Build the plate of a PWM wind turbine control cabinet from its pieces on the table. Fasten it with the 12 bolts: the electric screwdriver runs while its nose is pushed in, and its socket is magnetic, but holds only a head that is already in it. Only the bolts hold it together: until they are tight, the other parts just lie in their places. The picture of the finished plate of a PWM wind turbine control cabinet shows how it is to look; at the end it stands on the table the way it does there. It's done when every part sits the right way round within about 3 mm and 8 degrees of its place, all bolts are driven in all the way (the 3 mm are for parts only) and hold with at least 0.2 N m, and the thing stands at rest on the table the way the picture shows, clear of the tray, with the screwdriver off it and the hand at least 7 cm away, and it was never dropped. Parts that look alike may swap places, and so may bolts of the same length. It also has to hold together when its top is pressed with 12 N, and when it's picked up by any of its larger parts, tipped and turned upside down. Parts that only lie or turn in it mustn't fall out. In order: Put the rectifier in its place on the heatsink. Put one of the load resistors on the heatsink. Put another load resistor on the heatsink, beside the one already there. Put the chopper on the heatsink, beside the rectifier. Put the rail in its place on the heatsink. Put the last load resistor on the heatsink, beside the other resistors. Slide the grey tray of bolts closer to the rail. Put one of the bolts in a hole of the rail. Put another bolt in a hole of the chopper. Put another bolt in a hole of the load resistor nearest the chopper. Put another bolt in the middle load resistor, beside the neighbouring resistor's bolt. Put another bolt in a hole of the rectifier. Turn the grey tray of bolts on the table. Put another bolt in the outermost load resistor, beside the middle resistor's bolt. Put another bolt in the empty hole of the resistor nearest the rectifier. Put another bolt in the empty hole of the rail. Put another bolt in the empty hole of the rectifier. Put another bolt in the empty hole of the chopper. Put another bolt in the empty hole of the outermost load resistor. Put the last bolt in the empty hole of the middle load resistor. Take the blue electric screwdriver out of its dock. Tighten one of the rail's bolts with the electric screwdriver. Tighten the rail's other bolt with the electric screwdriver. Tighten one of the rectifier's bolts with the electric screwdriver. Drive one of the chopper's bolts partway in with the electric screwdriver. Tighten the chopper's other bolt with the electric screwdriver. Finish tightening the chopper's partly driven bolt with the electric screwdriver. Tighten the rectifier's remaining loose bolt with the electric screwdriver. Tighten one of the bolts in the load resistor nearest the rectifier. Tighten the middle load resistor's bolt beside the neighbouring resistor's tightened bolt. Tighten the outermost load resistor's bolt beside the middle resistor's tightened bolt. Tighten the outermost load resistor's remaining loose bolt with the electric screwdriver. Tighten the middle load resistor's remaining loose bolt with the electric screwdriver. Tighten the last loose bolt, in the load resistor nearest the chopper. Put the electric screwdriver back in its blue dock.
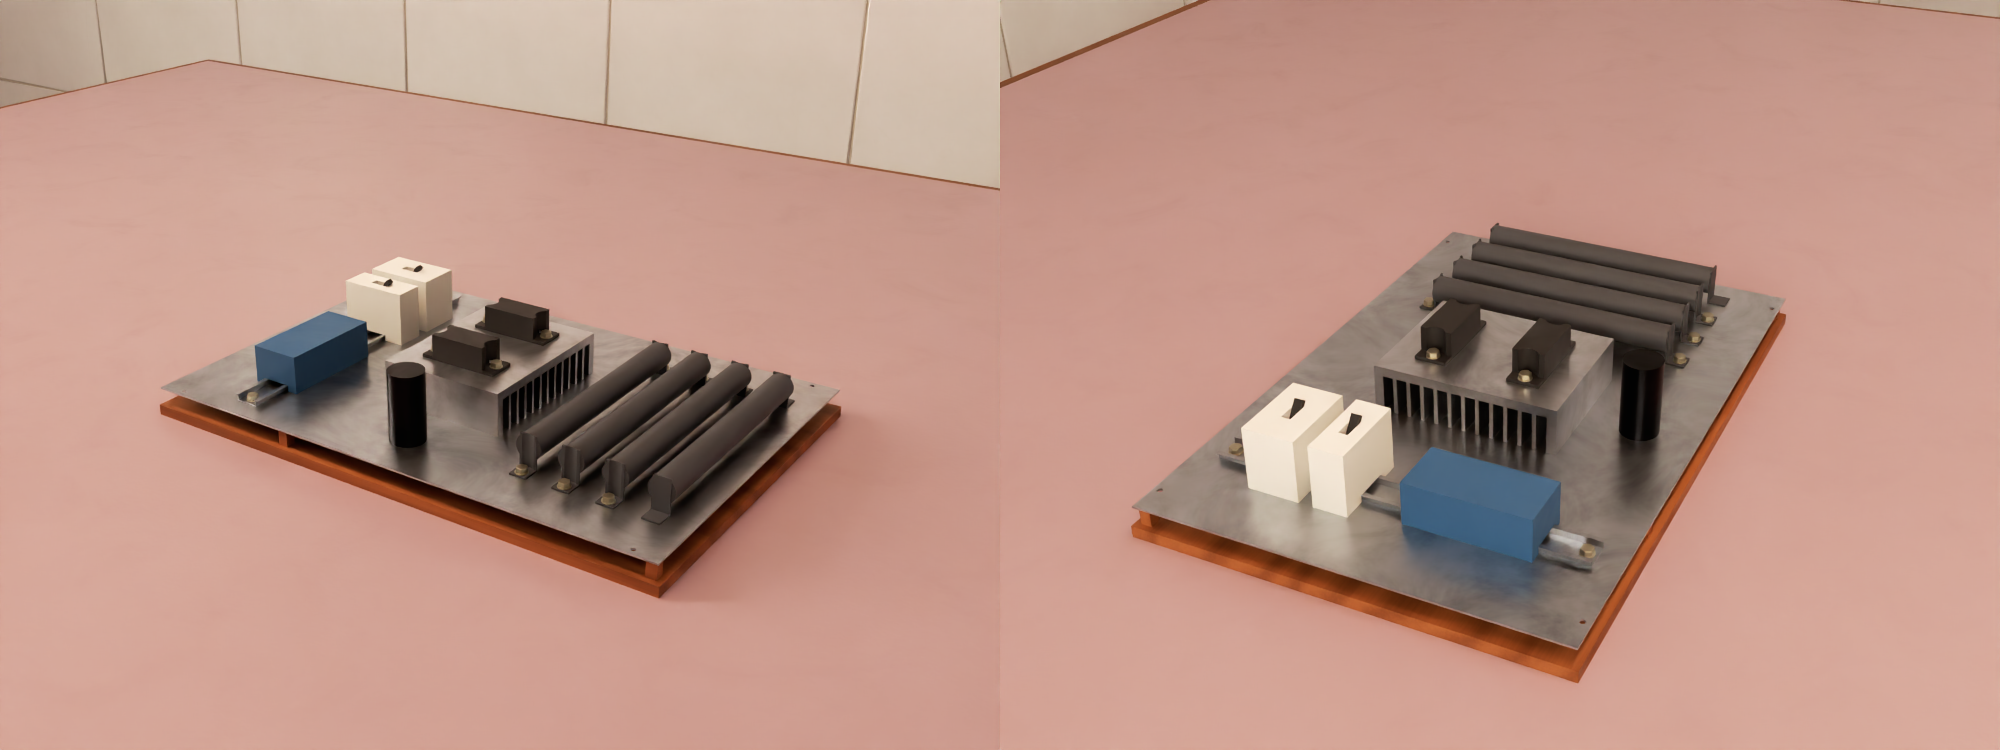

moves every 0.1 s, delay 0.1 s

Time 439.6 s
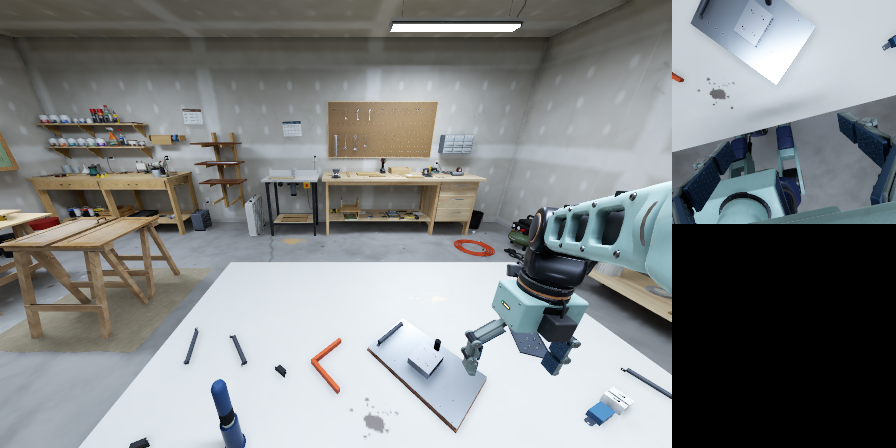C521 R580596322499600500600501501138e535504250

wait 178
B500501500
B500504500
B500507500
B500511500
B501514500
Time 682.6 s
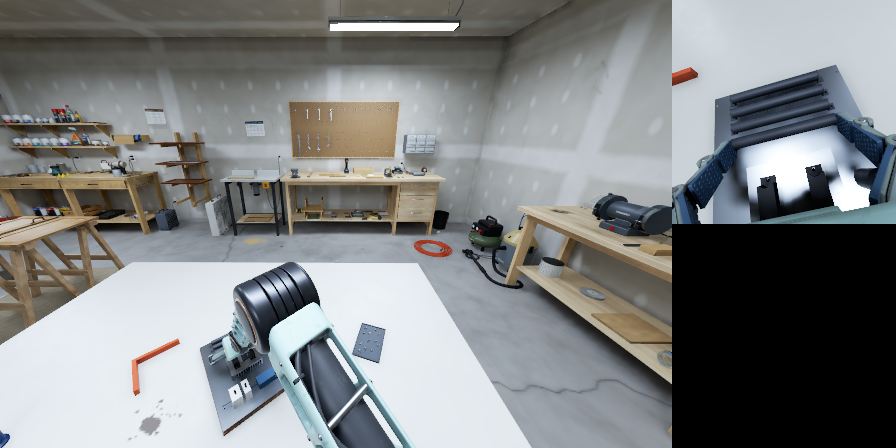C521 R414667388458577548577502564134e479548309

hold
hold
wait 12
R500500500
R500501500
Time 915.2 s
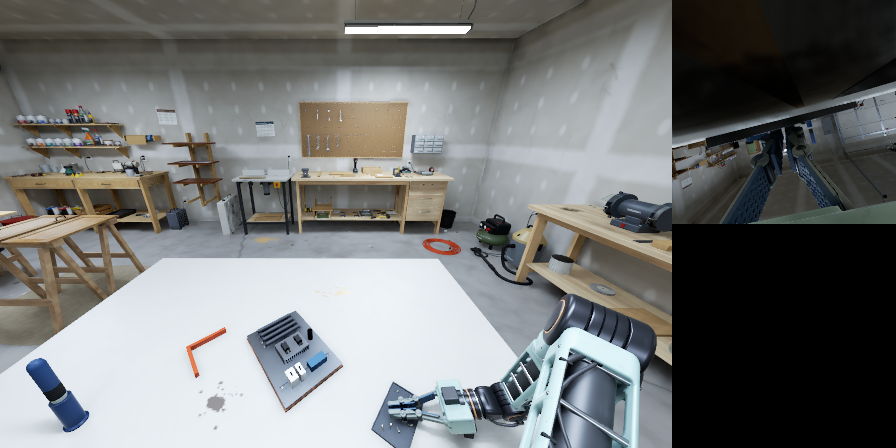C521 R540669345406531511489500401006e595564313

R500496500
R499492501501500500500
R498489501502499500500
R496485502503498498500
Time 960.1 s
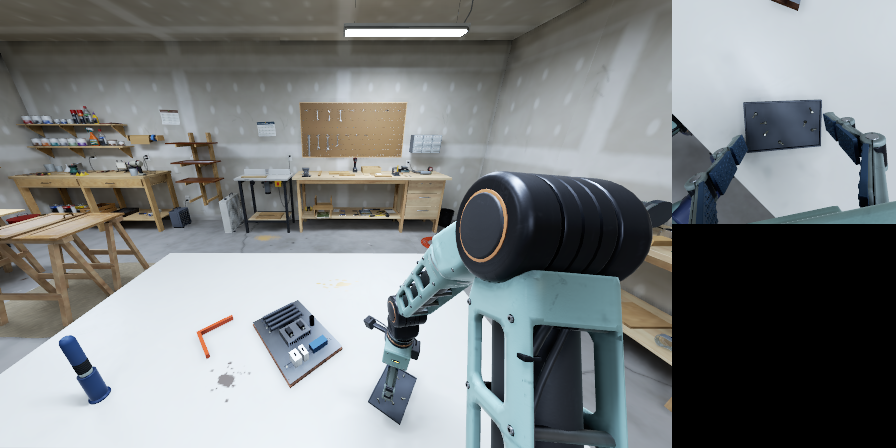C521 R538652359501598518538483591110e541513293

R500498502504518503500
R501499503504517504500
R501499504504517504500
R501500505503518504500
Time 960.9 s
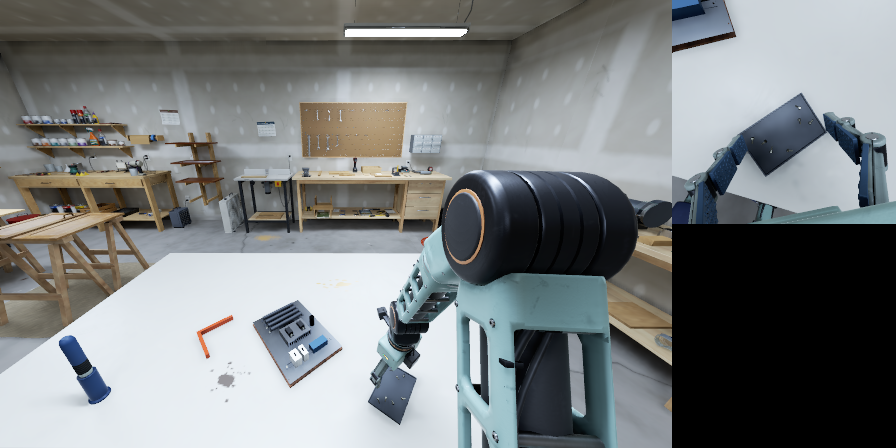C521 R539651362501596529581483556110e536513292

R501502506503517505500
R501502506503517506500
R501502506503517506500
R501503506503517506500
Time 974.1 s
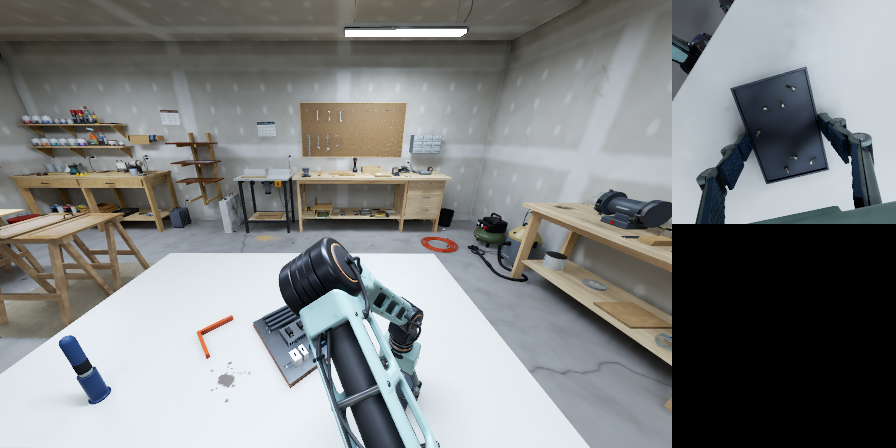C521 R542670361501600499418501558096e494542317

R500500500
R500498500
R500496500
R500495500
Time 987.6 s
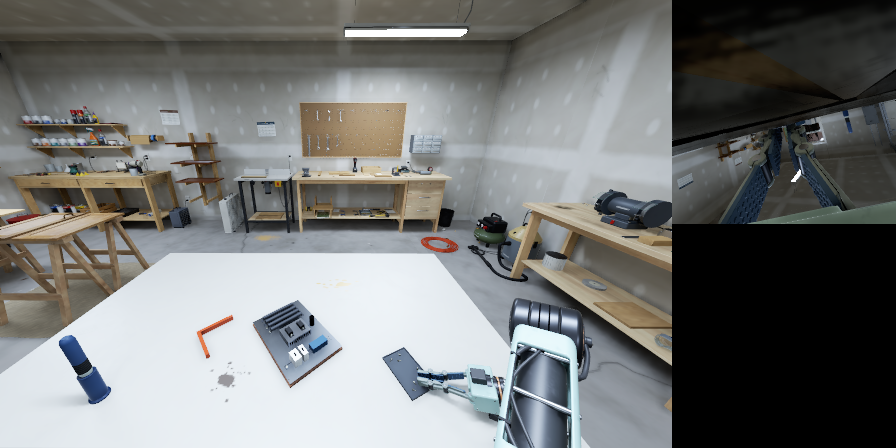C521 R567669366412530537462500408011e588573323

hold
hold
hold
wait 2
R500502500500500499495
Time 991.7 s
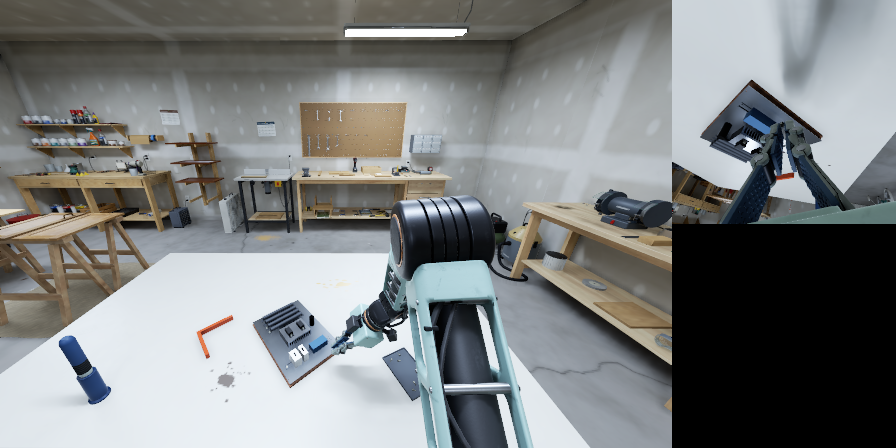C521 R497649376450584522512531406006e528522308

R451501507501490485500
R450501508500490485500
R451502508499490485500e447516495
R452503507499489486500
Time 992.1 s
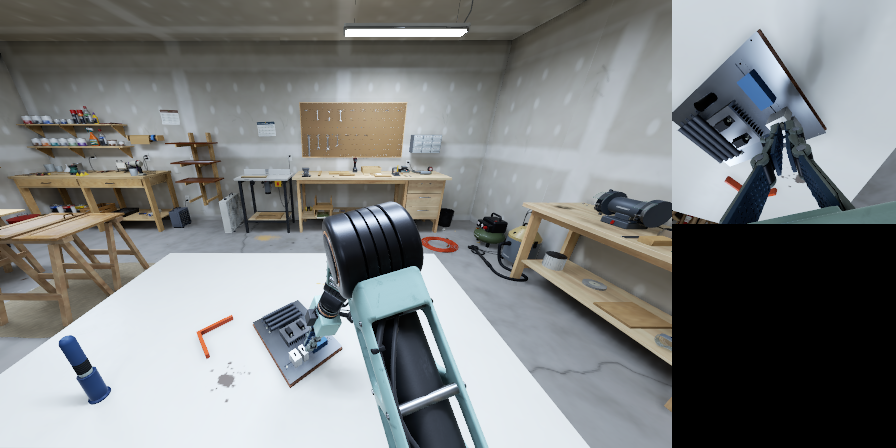C521 R475649379468593515533526409006e508524305

R452502507498489486500
R452503508498489486500
R452506508497489487500
R457508506497491489500
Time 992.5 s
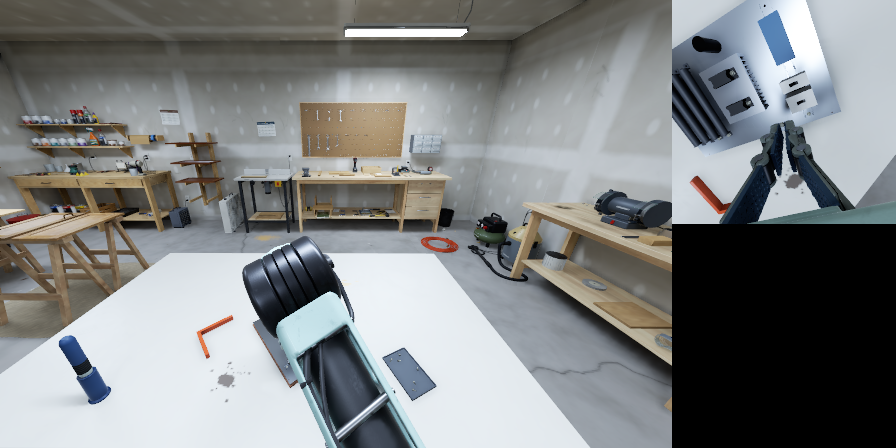C521 R453651382487599508553514416006e487536305

R463509505498492491500
R472509504499493493500
R482508503499495495500
R491506502
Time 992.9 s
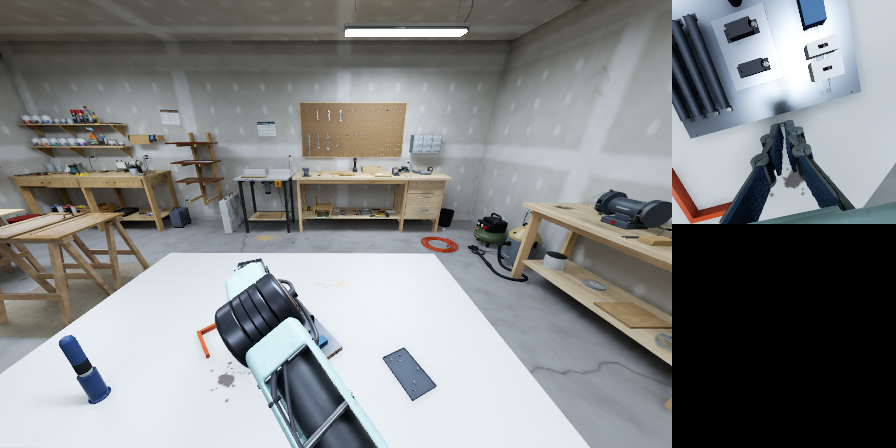C521 R439654384501600504563503422006e474553308

R496503501
hold
hold
hold
hold
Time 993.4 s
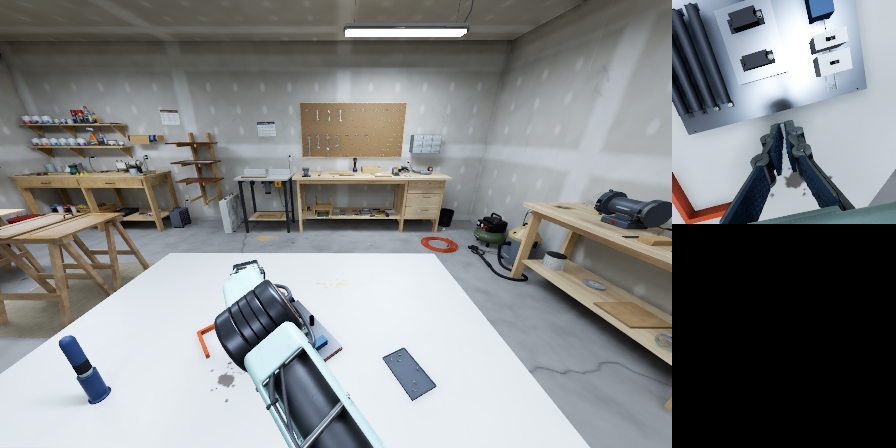C521 R437655384501600504564502423006e473556309

B506503500
B519508500
B534514500
R500502502499500499500 B544518500
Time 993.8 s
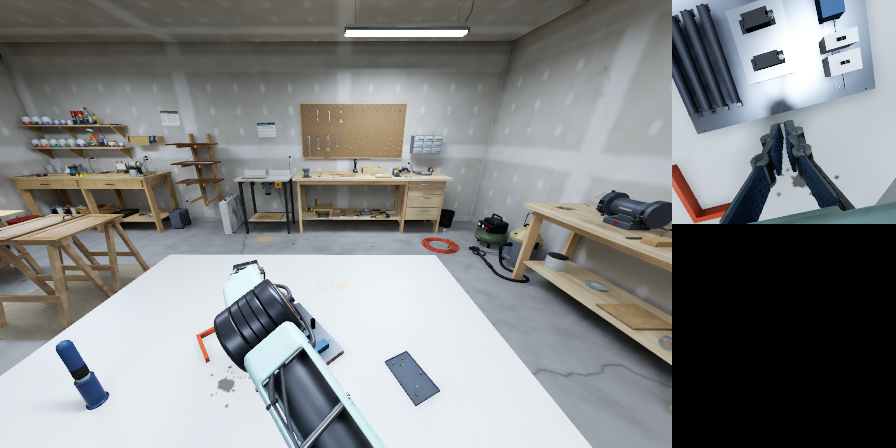C521 R437655385501600505564503423006e474556307

R500501501 B547520500
B547520500
B539516499
B526511499
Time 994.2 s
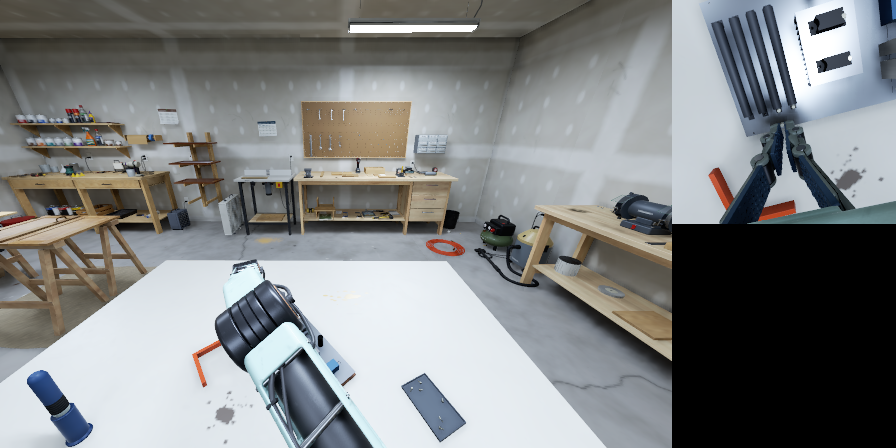C521 R437656384502600504564501423006e474557307

B511504500
hold
hold
hold
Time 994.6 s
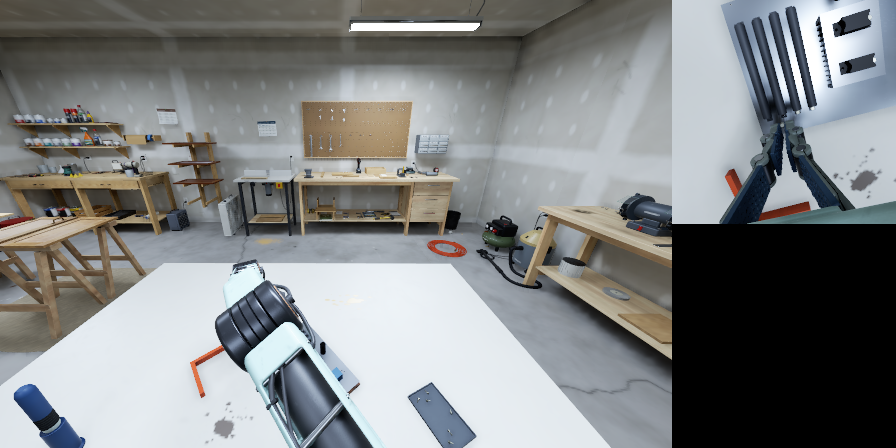C521 R437655385502600504564502423006e473557309

hold
hold
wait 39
R500501500
R500502500
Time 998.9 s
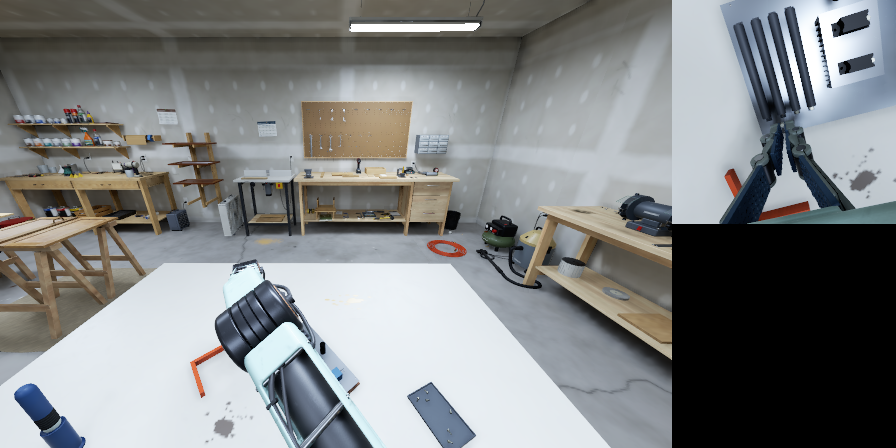C521 R437655384502600504564502423006e473557309

R500505500
R501508500
R501510500
R501511501
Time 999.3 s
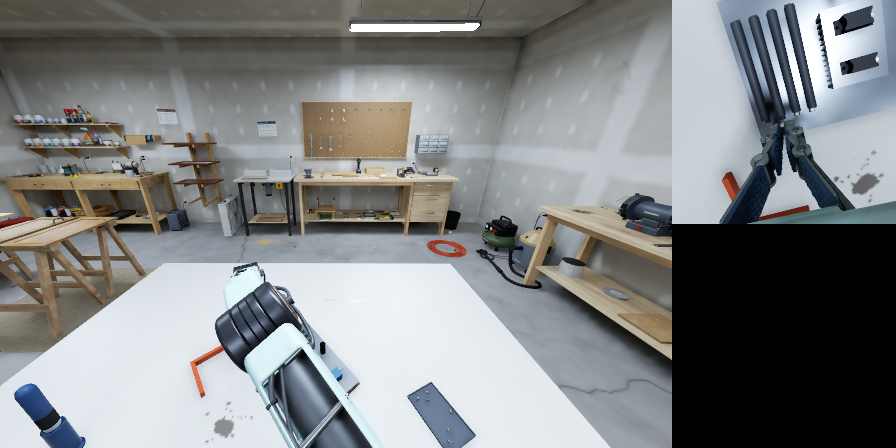C521 R437658384502600504564501423006e473558310

R501510501
R501508501
R501506500
R500504500
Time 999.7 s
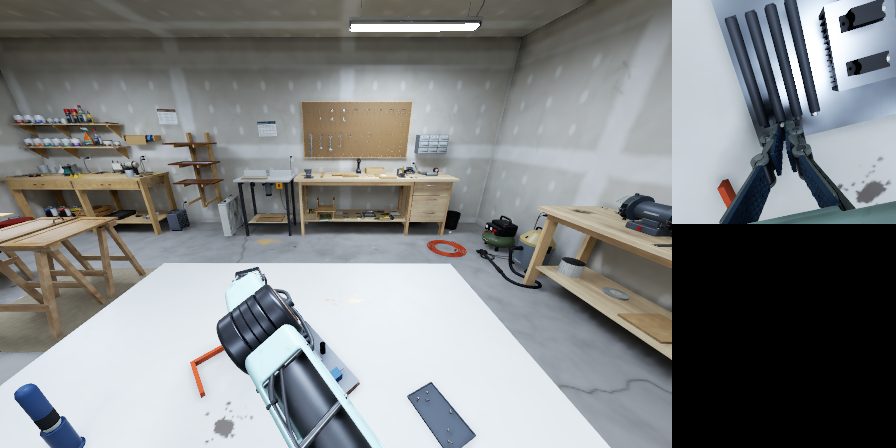C521 R438662385502600504564502423006e472560311

hold
hold
R500500500
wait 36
R500500500500500499500
R500500500499500499500
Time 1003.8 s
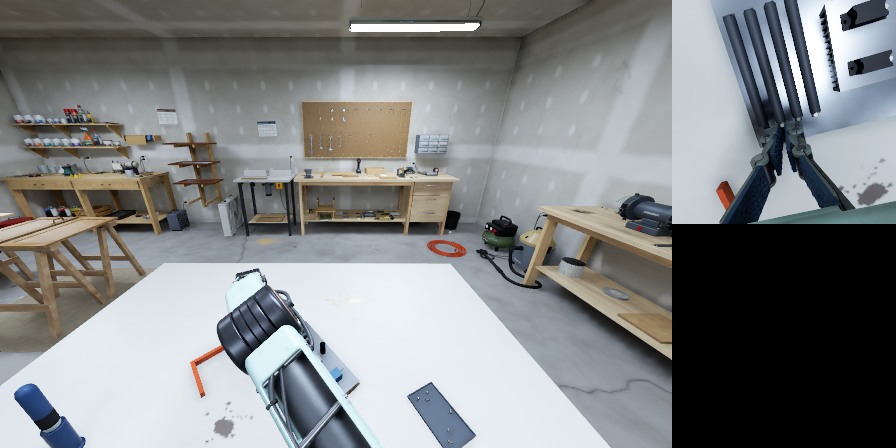C521 R438663385502600504564502423006e472560311

R500501500499500499500
hold
R500501500
R500501500
R500502500
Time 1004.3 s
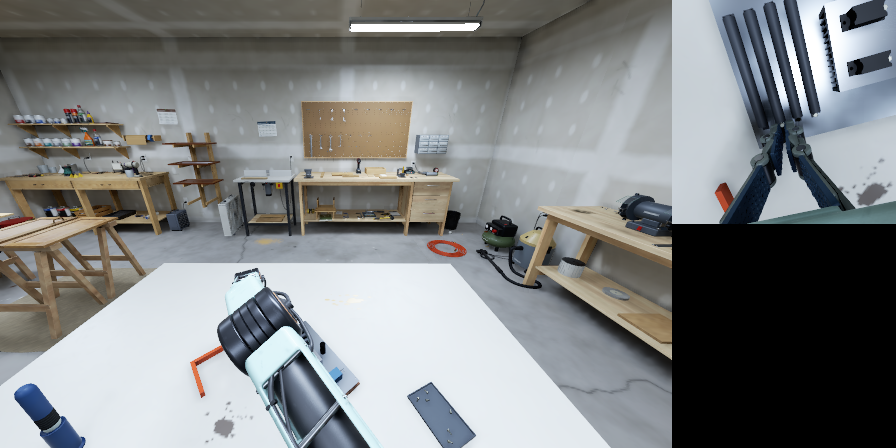C521 R438663385503600503564500423006e472561311

hold
R500501500
R500501500
R500501500
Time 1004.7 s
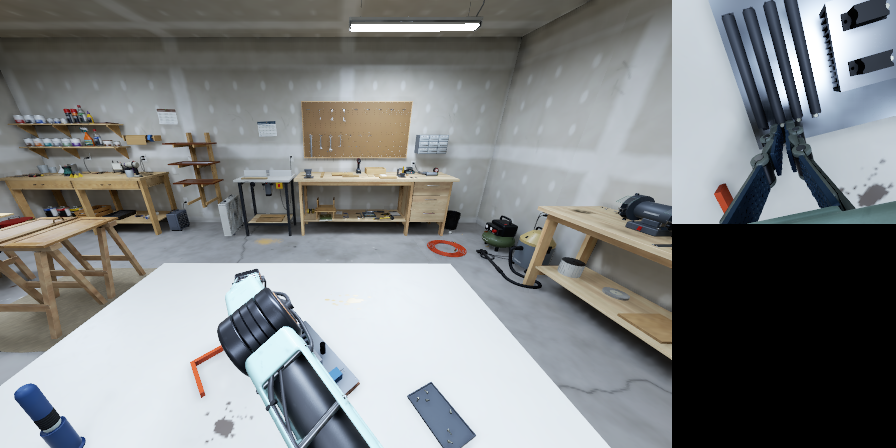C521 R438664385503600503564500423006e472562311

R500501500
R500502500
hold
R500501500
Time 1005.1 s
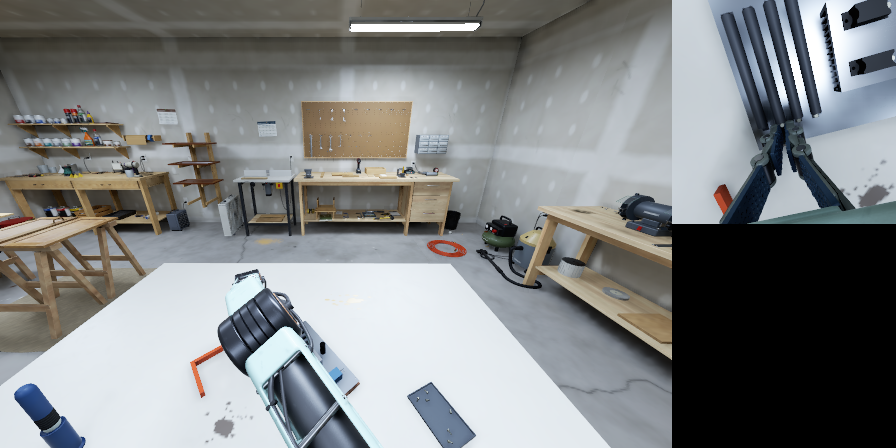C521 R438664385503600503564500423006e472562311

R500501500
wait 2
R500502499
hold
R500500500
hold
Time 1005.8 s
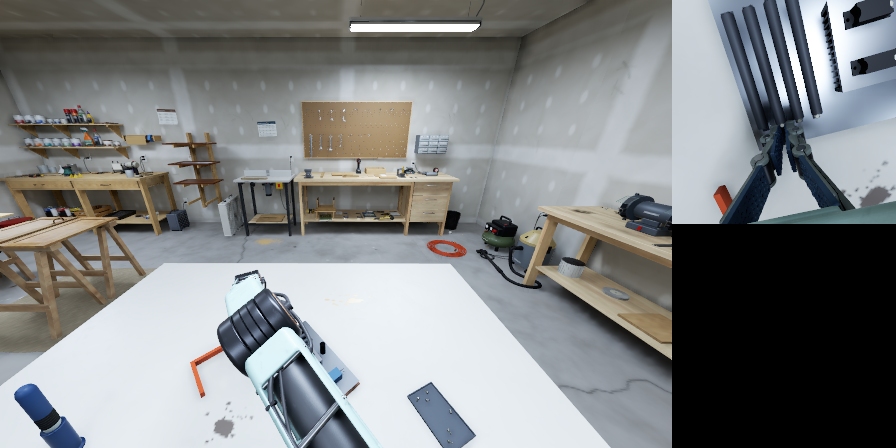C521 R438665385503600503564500423006e472562311

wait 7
R500500499
R500501499
R500502500
R500503500
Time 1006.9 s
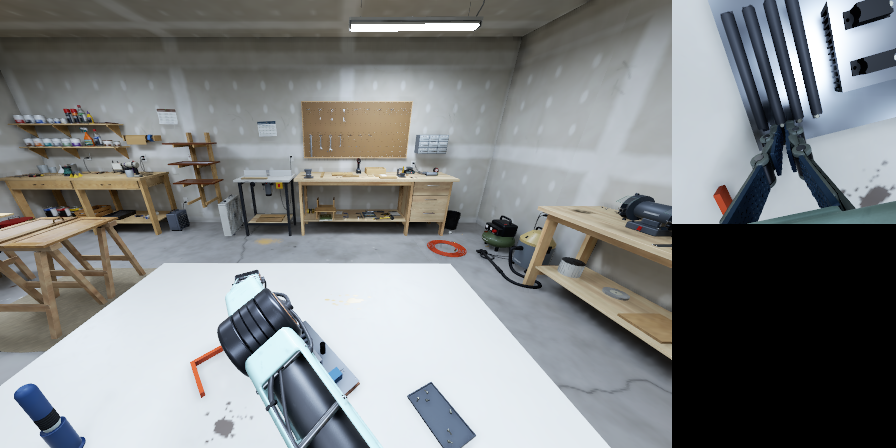C521 R438665385503600503564500423006e472562311

R500503500
hold
R499502499
R500502499
R501502499
hold
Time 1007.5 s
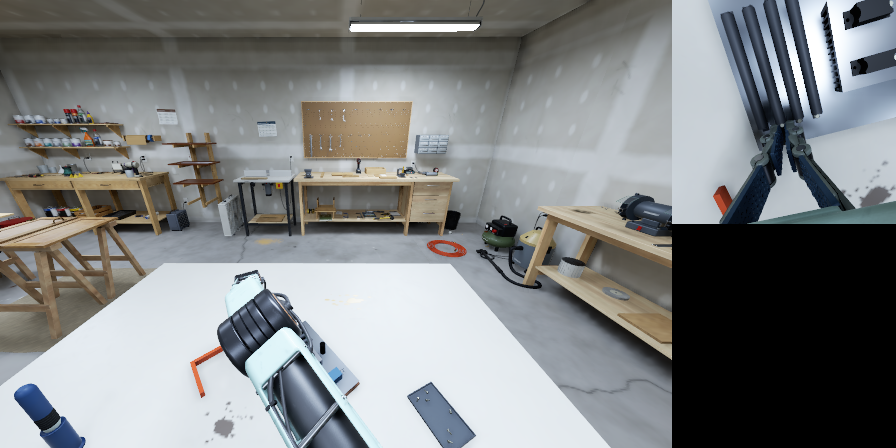C521 R438665385504600503564500423006e472562311

R501502500
R500502501
hold
R500502500
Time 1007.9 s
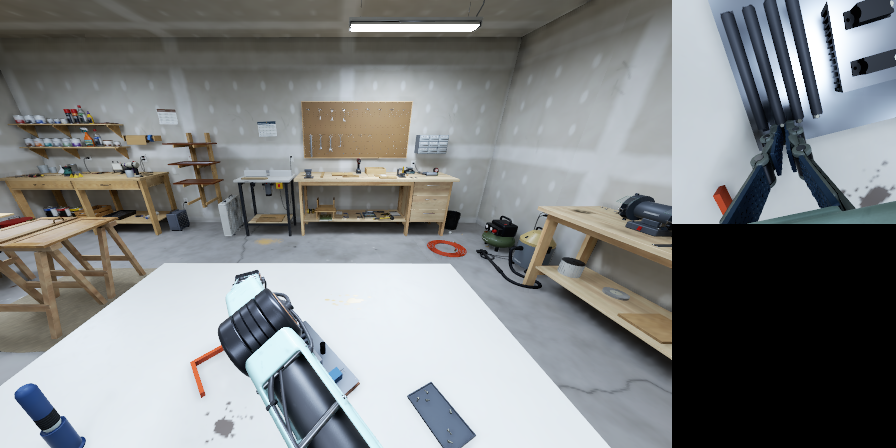C521 R438665385503600503564500423006e472562312

hold
hold
hold
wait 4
Re509496507
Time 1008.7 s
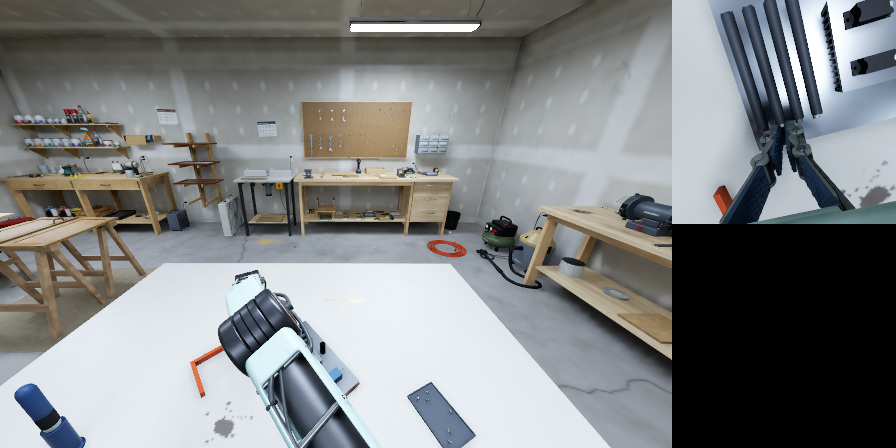C521 R438665385503600503564500423006e472562312

hold
R500502500499500501514
R500502500499500500503
R500501500500500500506
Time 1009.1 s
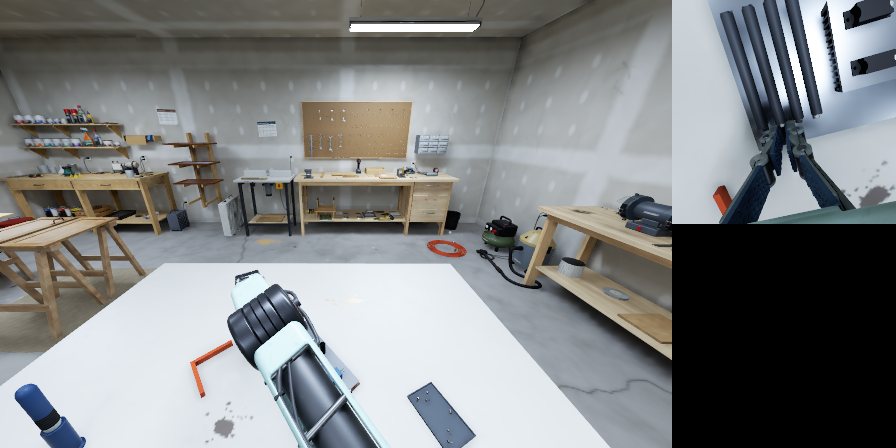C521 R437665385503600503564500423009e474562314

hold
hold
hold
hold
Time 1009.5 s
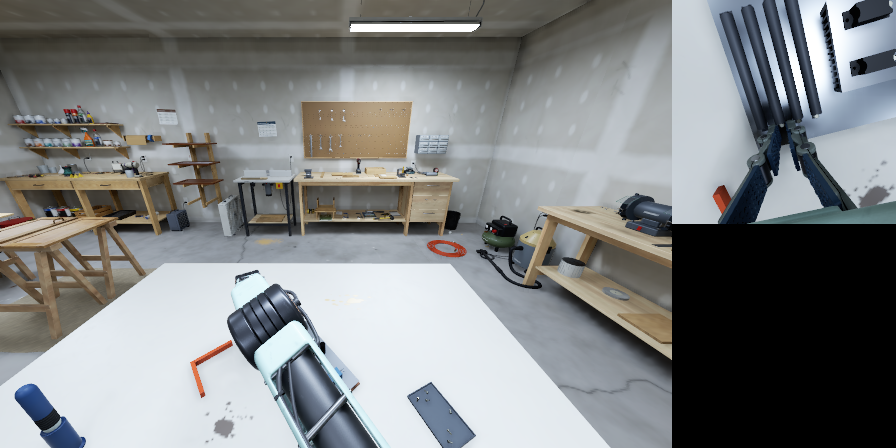C521 R438665385503600503564500423013e474561313

hold
hold
hold
hold
hold
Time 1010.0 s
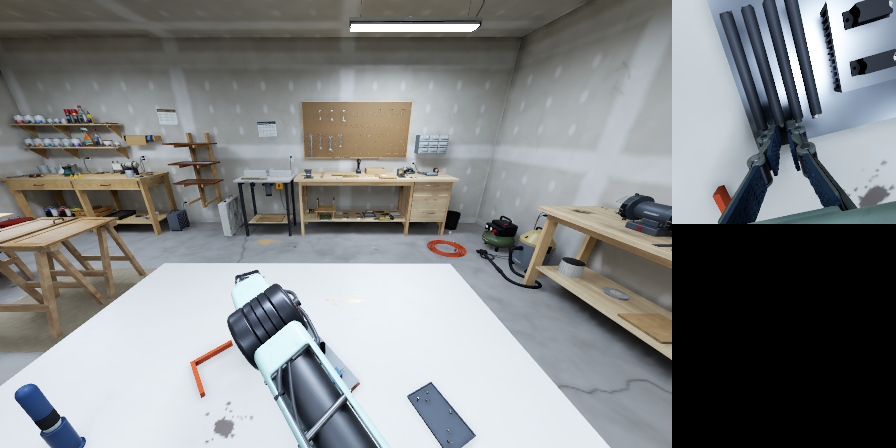C521 R438665385503600503564500423013e474561313

hold
hold
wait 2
R500500500
R499498500
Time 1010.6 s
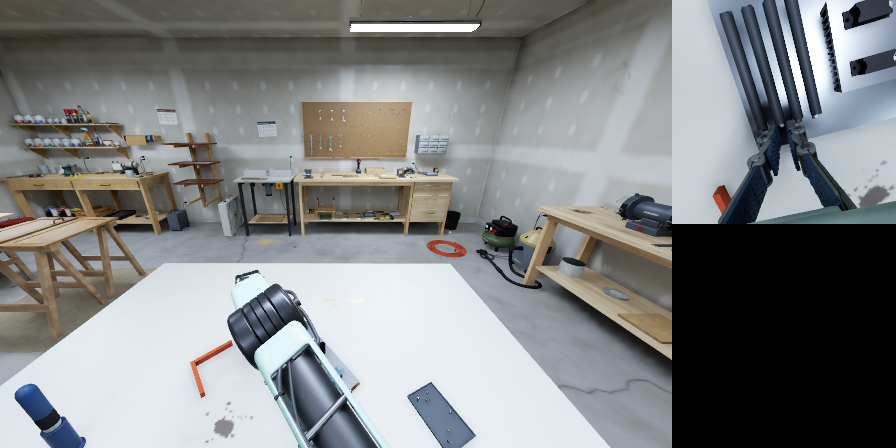C521 R438665385503600503564500423013e474561313

R499495500
R499491500
R500486498
R503483497499499499515
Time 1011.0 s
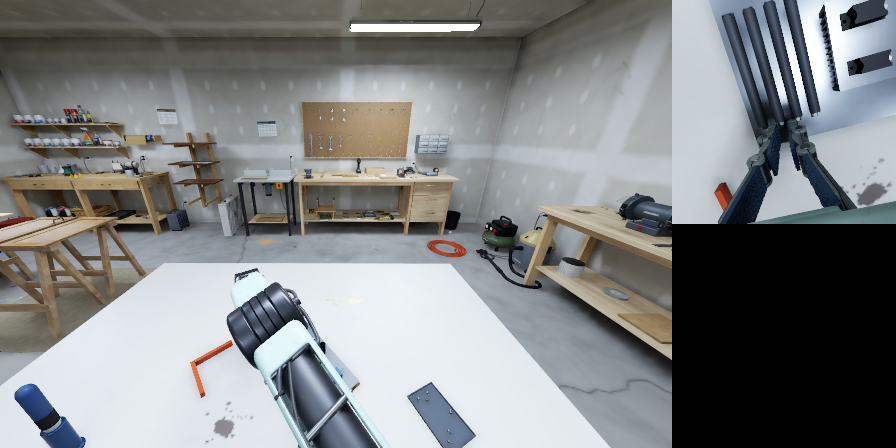C521 R437662384503600503564500423013e474559312

R511480494496496498500
R519479492494494498500
R528481489493492497500
R535483487491489496500
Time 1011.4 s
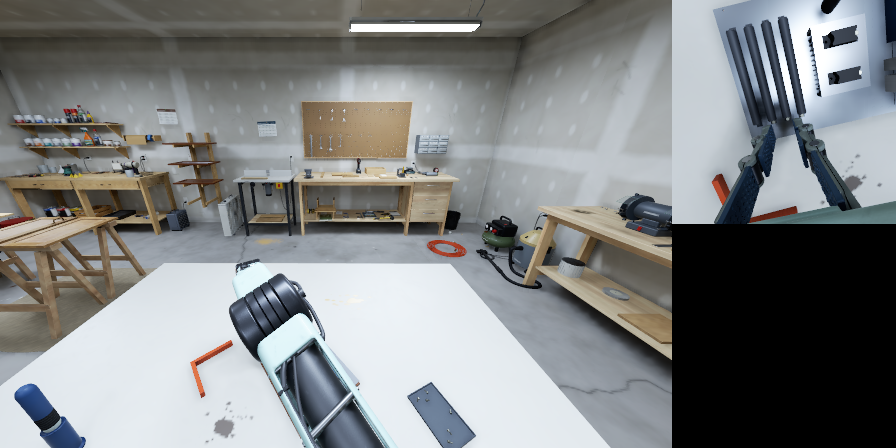C521 R444653381506600497569494428028e478552312

R540488485489487495500
R543492485487487495500
R543496485487487496500
R544498484487487496500
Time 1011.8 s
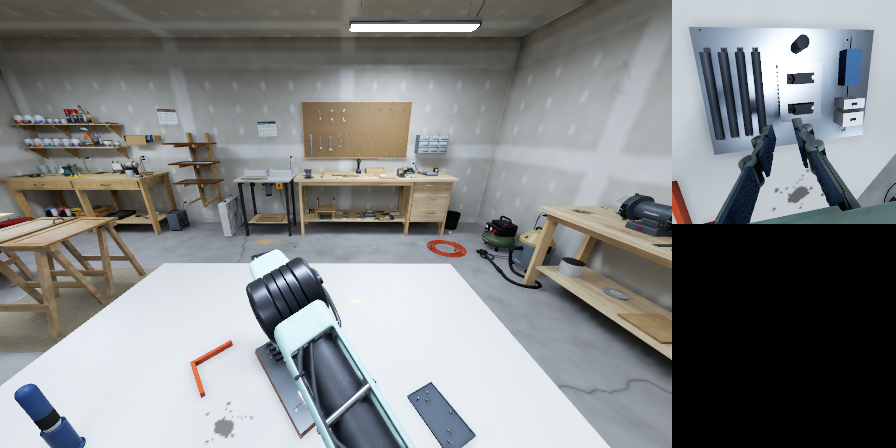C521 R459649376513598485579480442028e483548313

R545498483486487496500
R545498484486487497500
R545498484486488498500
R544498483486488498500
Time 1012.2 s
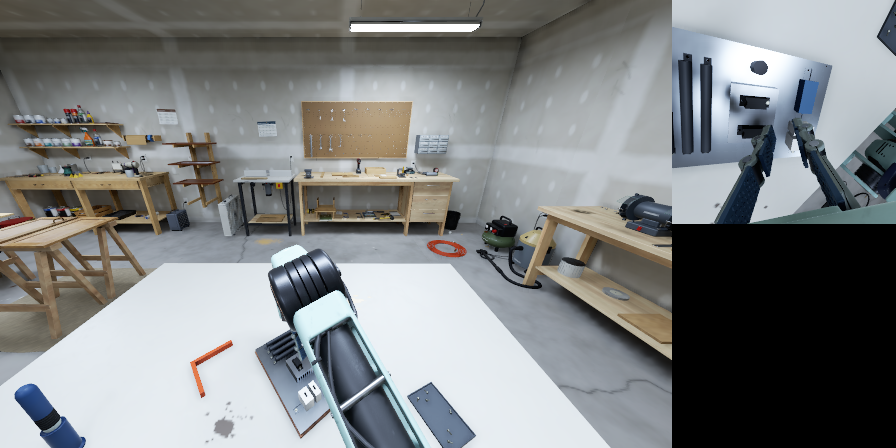C521 R479648369523593470587467464028e490546316

R544499484485488499500
R543500484485489499500
R544501484485489499500
R543501484485489500500
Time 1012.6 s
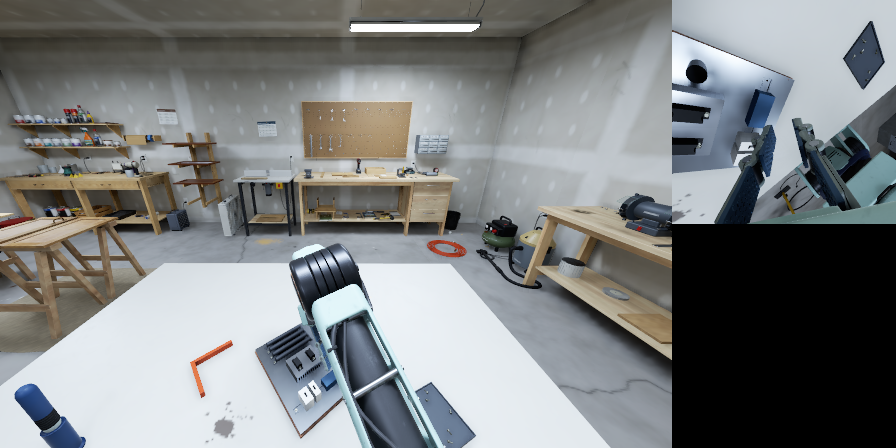C521 R499647363531584455591461488028e496546320

R542500484485490501500e510505508
R544500484484490501500
R543501484484490501500
R542502484484491502500
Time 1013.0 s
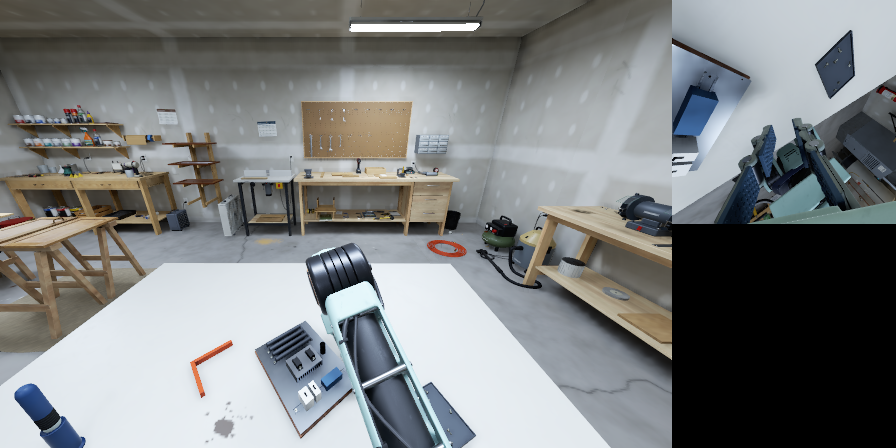C521 R518647356538572442592462513028e501548324

R543501484484491503500
R544502485484491503500
R543503485484492503500
R543503485484493503500
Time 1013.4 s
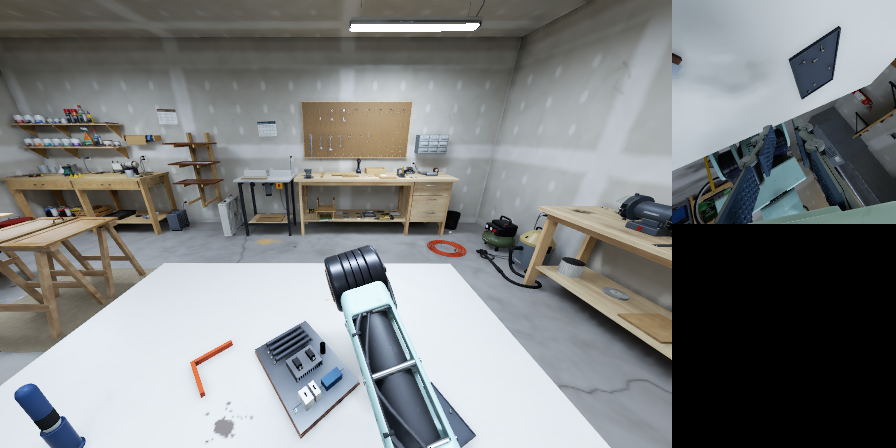C521 R537648349544559432590472534028e508551329

R543506485484493503500
R541511485484494503500
R539517485484495503500
R533520488487495503500
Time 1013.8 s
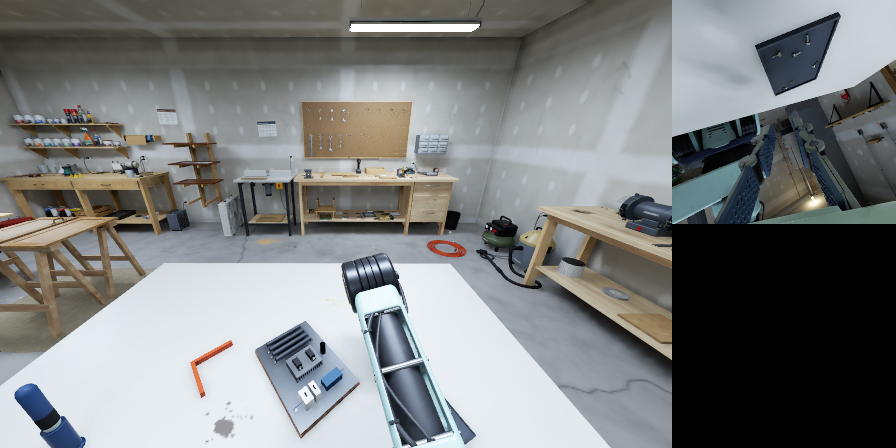C521 R557651343549542424587487548028e515559335

R525522491491496503500
R517520494494498502500
R510515497496498501500
R504510499
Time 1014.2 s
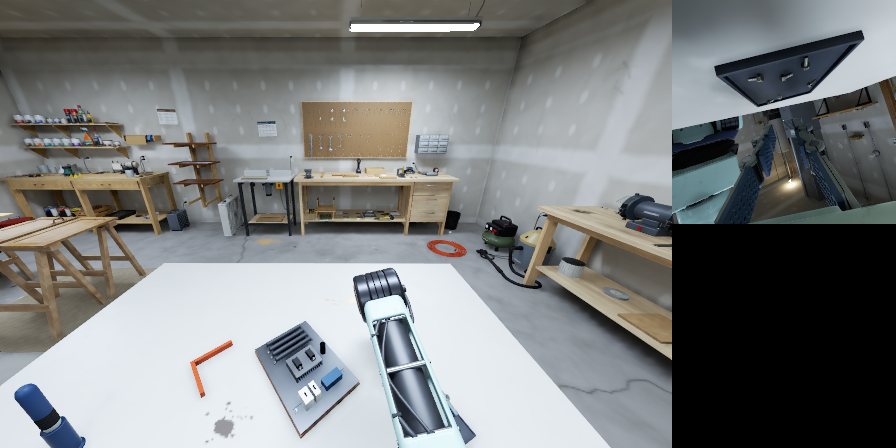C521 R568660339551532420585498553028e520570340

R501505500
hold
R500500500500500500500
hold
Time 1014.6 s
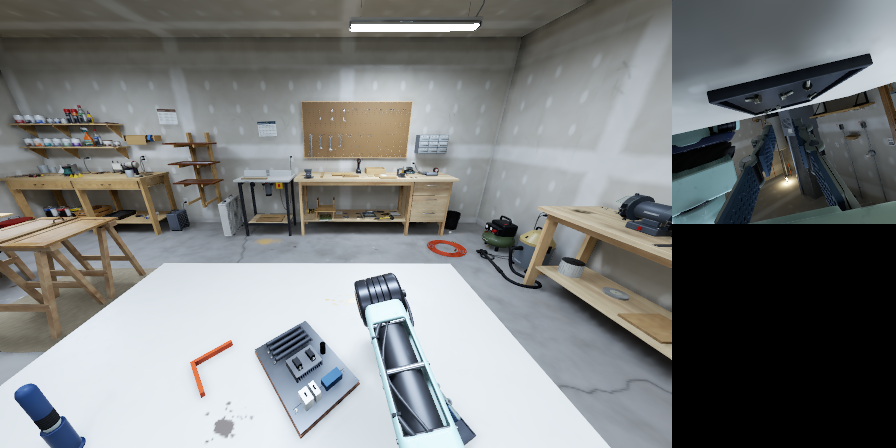C521 R570663339552531420584499554028e521572341

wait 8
R500500500500500500491
R500501500
R500503499500500500483
R501505499
R501507499
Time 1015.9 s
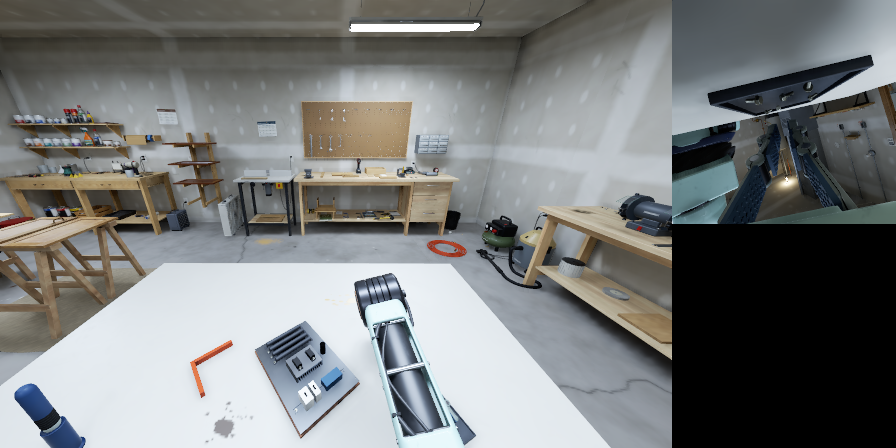C521 R570663339552531420584499554010e521573341

R501508500
R500508500
R500508500
R500507500
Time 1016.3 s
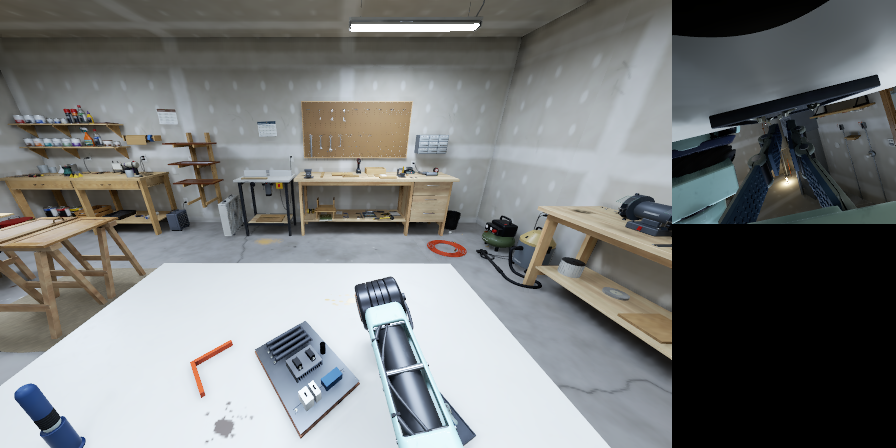C521 R570667339552531420584499554011e521576342

R500505500
R500504500
hold
hold
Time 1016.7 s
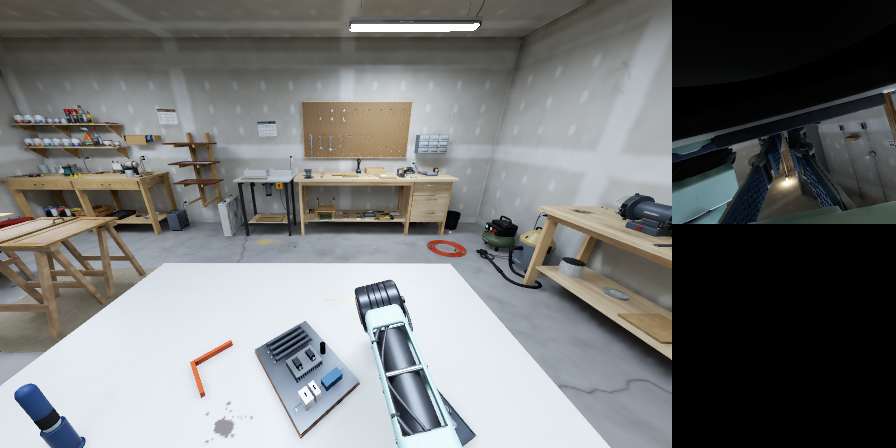C521 R570669339552530420584499554011e521578342

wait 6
R500501500500499500494
R500501500500499500494
R500501500501500500492
R500499500
